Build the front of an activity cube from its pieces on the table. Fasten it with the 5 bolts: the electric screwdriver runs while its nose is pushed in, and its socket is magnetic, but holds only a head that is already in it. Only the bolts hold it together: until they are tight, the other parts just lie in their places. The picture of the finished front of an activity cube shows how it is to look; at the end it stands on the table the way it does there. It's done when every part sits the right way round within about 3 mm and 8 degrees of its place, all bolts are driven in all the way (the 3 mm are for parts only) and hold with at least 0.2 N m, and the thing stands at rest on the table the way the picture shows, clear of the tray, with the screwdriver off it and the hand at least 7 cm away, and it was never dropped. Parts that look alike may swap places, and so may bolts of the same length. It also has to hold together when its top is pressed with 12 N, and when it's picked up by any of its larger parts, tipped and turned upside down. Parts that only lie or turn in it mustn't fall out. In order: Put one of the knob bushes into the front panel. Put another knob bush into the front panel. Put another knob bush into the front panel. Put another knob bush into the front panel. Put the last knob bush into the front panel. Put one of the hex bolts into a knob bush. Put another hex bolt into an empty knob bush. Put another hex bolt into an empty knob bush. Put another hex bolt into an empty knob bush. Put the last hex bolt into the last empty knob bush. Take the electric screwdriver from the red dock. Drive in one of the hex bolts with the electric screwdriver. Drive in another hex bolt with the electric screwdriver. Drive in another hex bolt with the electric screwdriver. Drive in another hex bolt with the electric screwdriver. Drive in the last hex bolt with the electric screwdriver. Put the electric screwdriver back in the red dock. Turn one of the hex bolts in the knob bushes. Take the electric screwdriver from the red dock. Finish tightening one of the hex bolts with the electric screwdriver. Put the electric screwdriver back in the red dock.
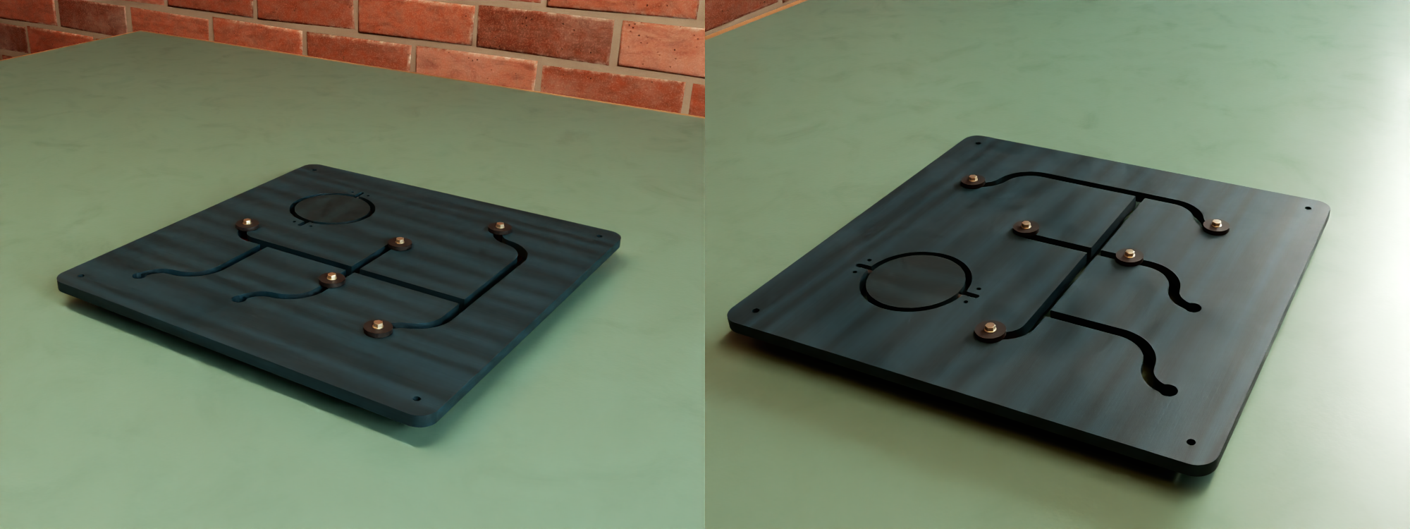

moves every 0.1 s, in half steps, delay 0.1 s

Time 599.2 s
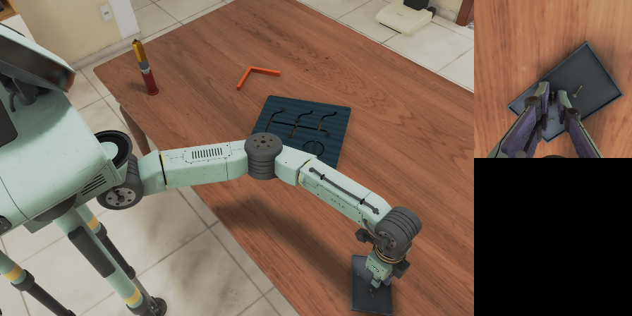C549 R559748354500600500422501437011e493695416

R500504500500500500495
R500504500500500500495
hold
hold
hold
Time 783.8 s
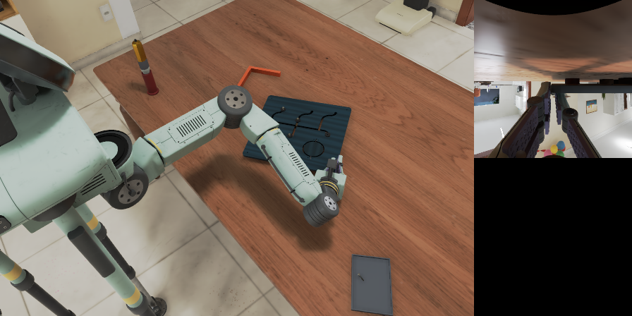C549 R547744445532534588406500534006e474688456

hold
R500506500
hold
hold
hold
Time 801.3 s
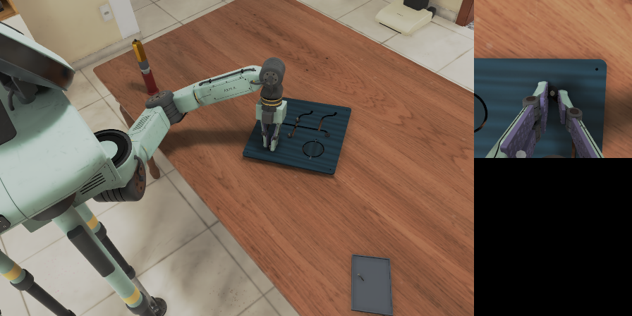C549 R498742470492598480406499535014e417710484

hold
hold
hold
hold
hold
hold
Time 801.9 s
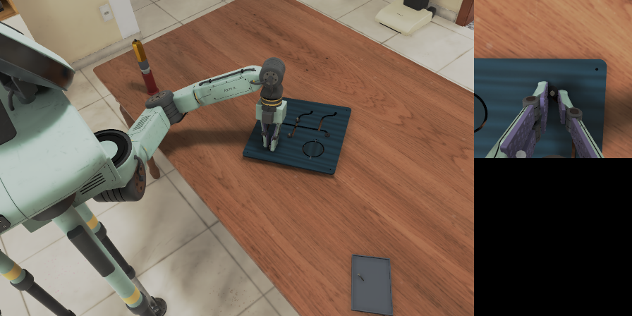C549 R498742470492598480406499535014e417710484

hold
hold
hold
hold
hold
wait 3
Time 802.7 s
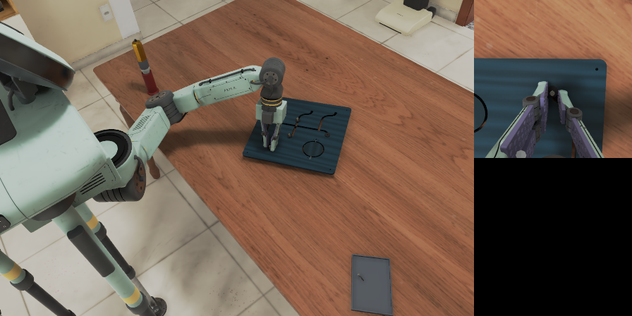C549 R498742470492598480406499535014e417710484

hold
hold
hold
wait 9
R500496500
R500486502e499482506
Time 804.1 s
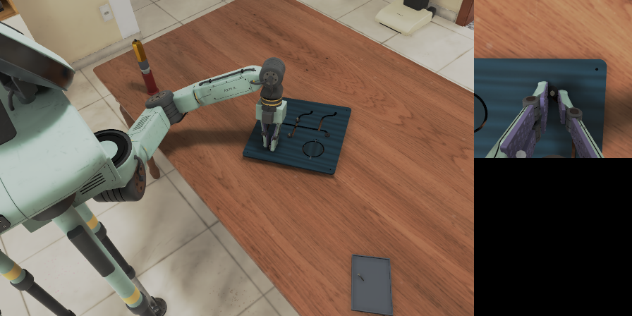C549 R498742470492598480406499535014e417709484

R502476498e498466509
R505470487500498500500e500456510
R515470468502494500500e506444509
R529480440504486499500e516430509
R539488419504482499500e528430504
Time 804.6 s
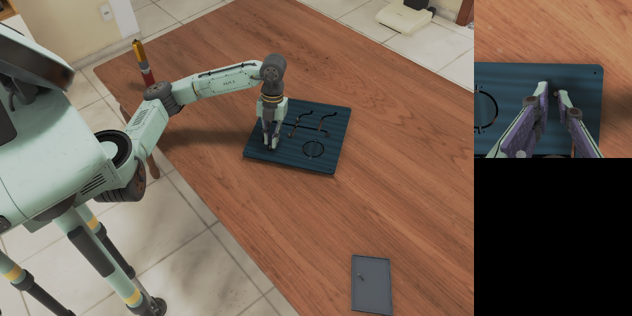C549 R500735466492598481405499532014e419696487

R540496407504480499500
R541496402503480497500e551482490
R542498406503482497500
R543496408503480497500
R541496409504480499500e565486477
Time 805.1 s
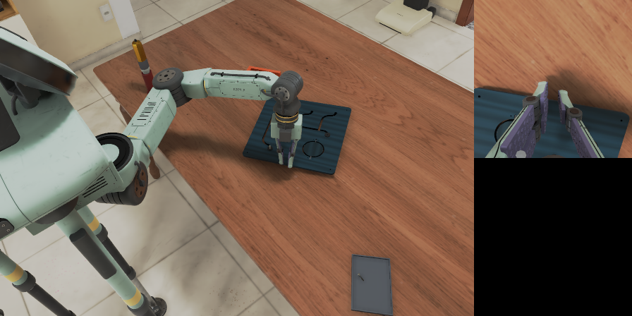C549 R510734443496599484401499516014e430690485

R540500407504480499500
R542500404504480499500
R542502404504482499500e574488463
R542500406506482499500
R542502406506480499500
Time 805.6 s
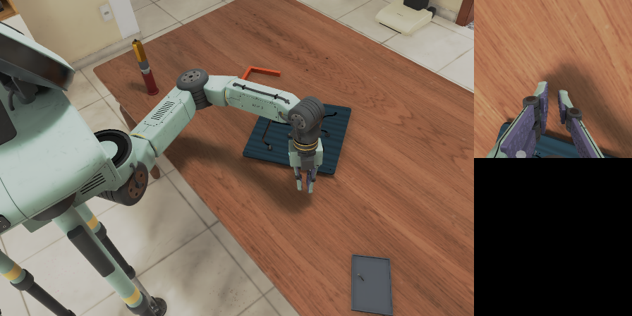C549 R521734418499599488400499498014e449687477

R544506406504480499500e576490446
R545502408504480499500
R542498406504482499500
R542498406504482499500e568486427
R540500407504480499500
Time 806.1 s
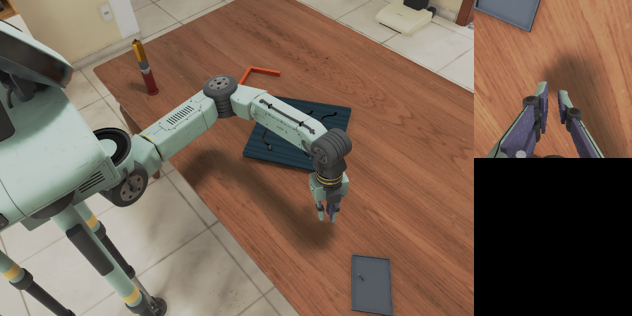C549 R533734393500600493402499480014e470683461

R540500407504480501500
R540498407504480501500e558486413
R538508413506482501500
R538518415504482499500
R531532429502486500500
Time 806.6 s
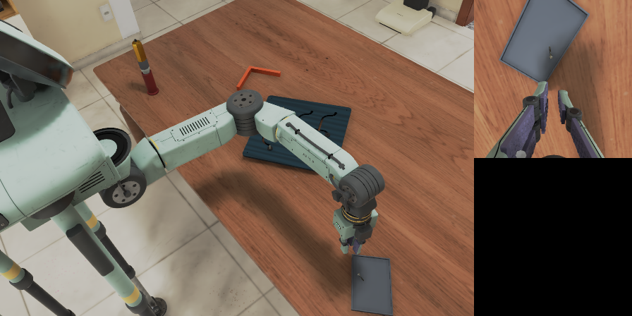C549 R544734369500600498407499463014e485680439

R523538456502490500500
R512538481
R505522495
hold
R500500500500500498500
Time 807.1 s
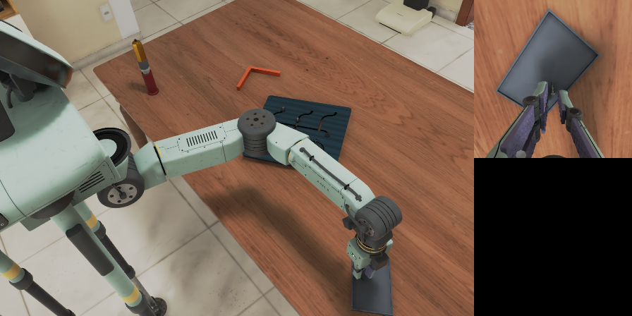C549 R549743358499600500411499455014e490684427

hold
hold
hold
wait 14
R500500500500500500493
R500502500500498500500
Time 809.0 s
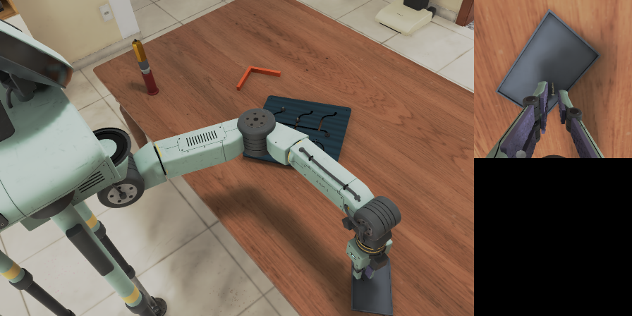C549 R549743358500600500411500455014e490685427

R500506500500496500500
R500508498500494500500
R500510498500494500500
R500510500
R500508500
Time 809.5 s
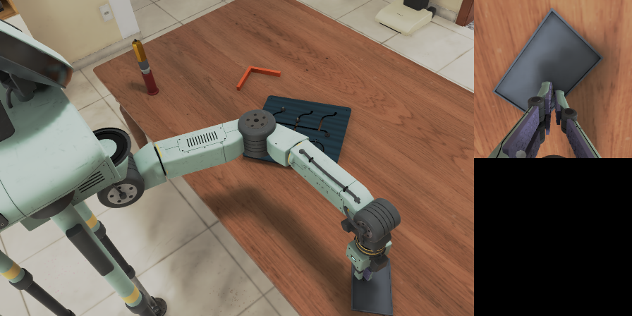C549 R549744358500600500412500452004e490685427

R500506500
R500504500
hold
R500502500
R500502500
R500502500
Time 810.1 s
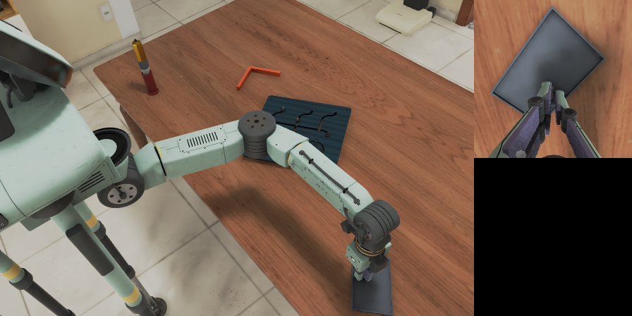C549 R549746358500600500412500452004e490686427

R500502500
R500502500
R500502500
R500502500
R502502500
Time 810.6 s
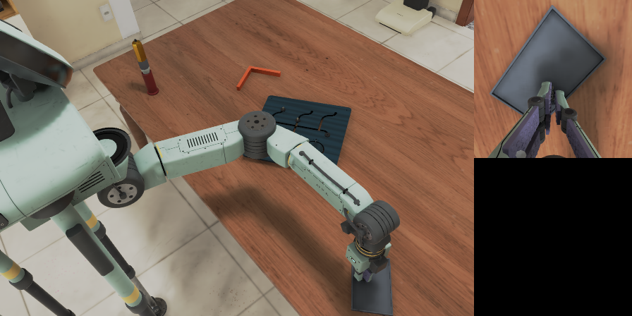C549 R549746358500600500412500452004e490687427

R504502501
R506502501
R506502501
R506502501
R507504503
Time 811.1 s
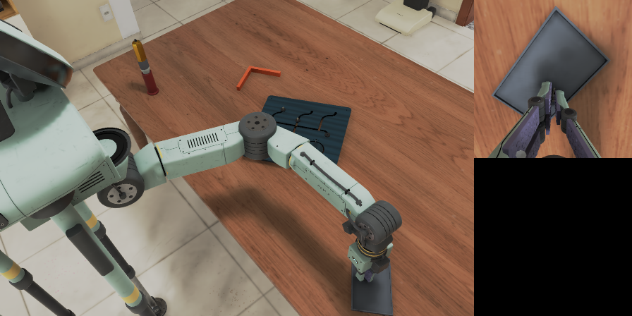C549 R550747358500600500412500452004e491687426

R504504501
hold
R500502500
hold
hold
hold
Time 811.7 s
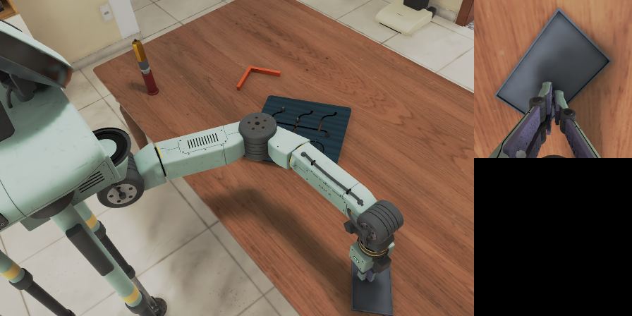C549 R551746358500600500412500452002e491687426

hold
Re488664458
hold
hold
hold
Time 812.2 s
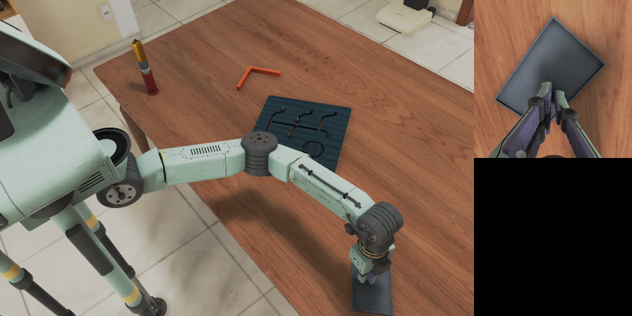C549 R551746357500600499412500453004e490704421

hold
hold
hold
hold
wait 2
R500500500500500500511
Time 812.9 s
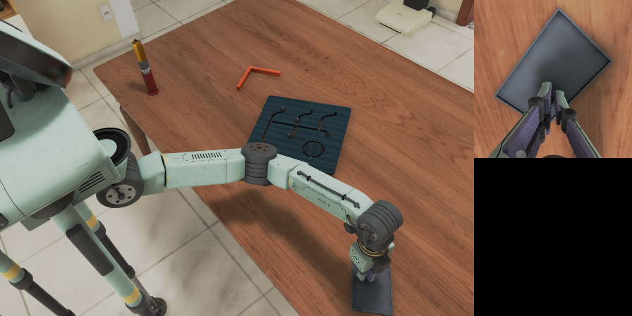C549 R551747358500600500412500452004e489707421

hold
Re501490504
R500496500
R500490502e504480507
R500488502
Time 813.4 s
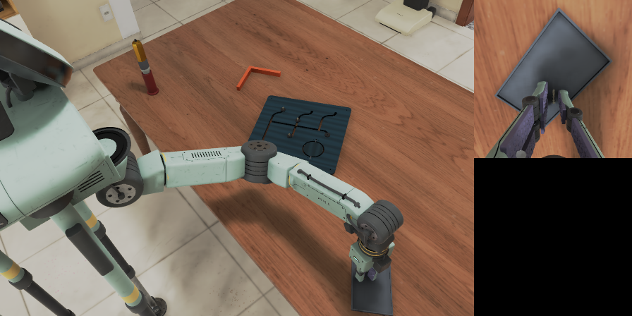C549 R551746358500600500412500452015e489706421

R502486502e505476505
R502488500
R500490500e503478505
R498494500
hold
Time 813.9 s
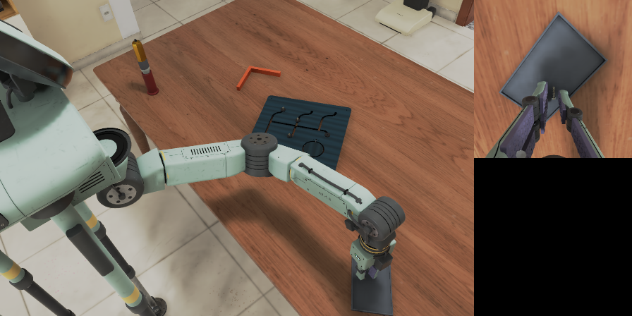C549 R551743358500600500412500452015e490701423

hold
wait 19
R500502500500500500497
R497510503
R495520505
R497524505
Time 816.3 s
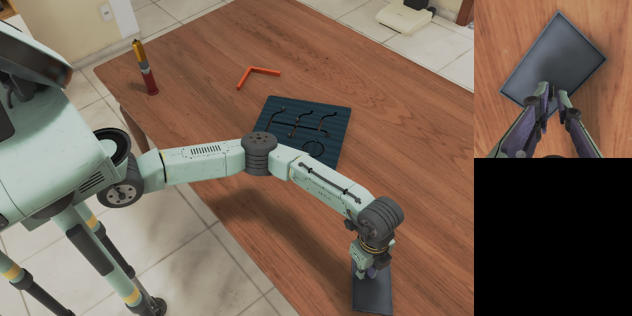C549 R550744359500600500412500452012e490700423

R498522502
R498512500
R500504500500498500488
R500502500
R500496500
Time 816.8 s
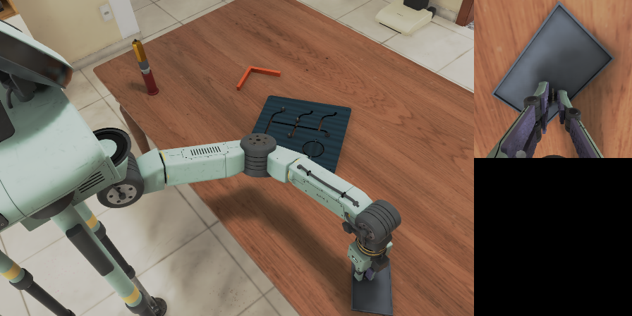C549 R550748359500600500413500451010e489703424

R500500500
R500502500
hold
hold
hold
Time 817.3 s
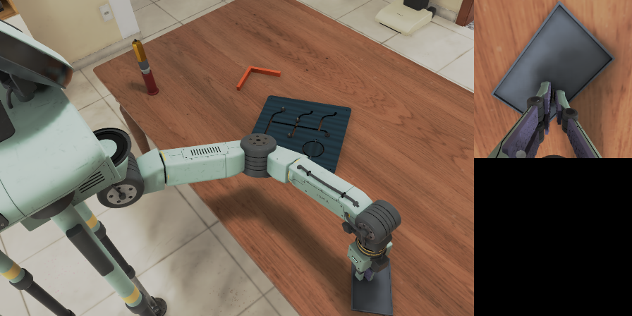C549 R550748359500600500413500451006e489703424

hold
hold
hold
Re491558471
hold
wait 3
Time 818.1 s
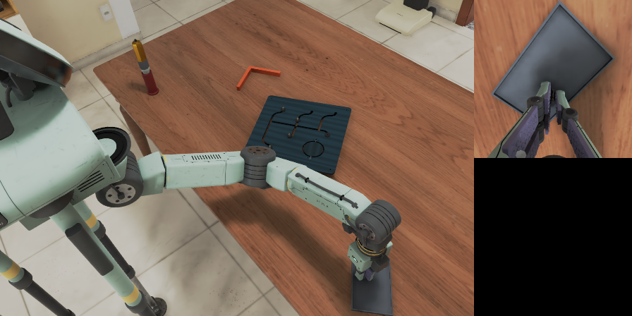C549 R550748359500600500413500451006e488710421

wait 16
R500494500
R500486500e505484505
R501472504500498500500e507468513
R501462512500494500500e506456519
R503456538500476500500e501444539
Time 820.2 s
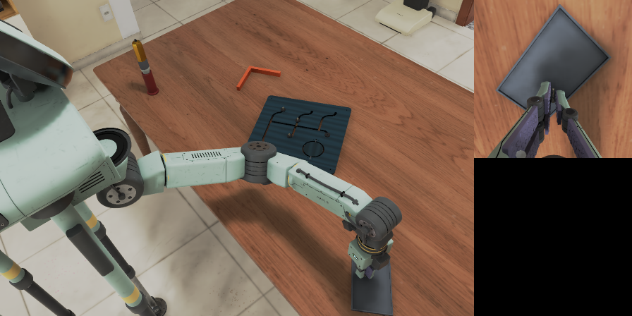C549 R550744360500600500413500450006e489707422

R503458569500456500500e492436563
R505472593498442500500e481436578
R505490601498436502500e472452576
R505498601498434502500
R504502600500434500500e468498559
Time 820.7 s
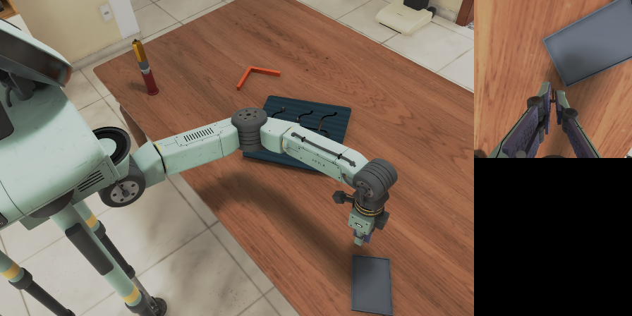C549 R551737383500600500450500413006e484692441

R504500600500434500500
R503502602500434500500
R501504602500434500500
R503502602502434500500e467502544
R503500602502434502500
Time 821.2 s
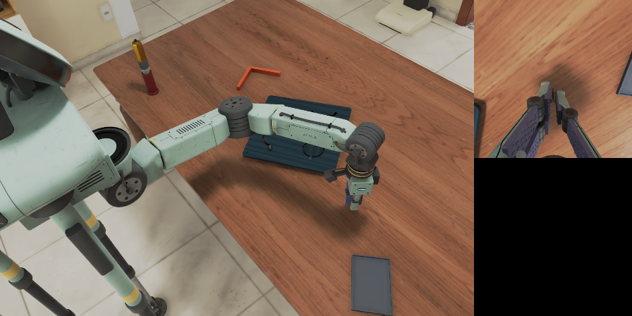C549 R552737407500600499503499400006e476694452

R503500602502434502500
R501500602500434500500
R499500605500432498500e468498532
R501498602502434500500
R502496600502434500500
